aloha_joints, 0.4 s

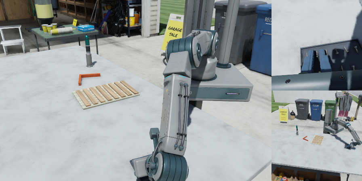R joints 24 77 15 54 -42 99 -22, 538 -260 19, -73 -28 -62, -36 93 0, 12. Torso joints 508. Base. Camera 1093 -253 556, -89 -5 -44, -6 100 0
[0.415, 1.344, 0.267, 0.937, -0.729, 1.724, -0.391, 0.11, 0.508, 0.000, 0.000, 0.000]

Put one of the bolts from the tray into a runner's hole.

[0.413, 1.345, 0.265, 0.938, -0.734, 1.720, -0.394, 0.00, 0.508, 0.000, 0.000, 0.000]
